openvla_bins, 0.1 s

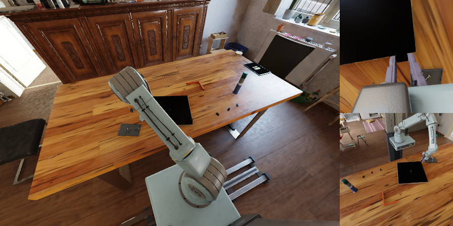R -146 25 869, 35 59 73, 4 77 -64, 23. Base. Camera 745, 0 -64 -77

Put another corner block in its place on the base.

128 131 131 128 128 128 0 128 128 128
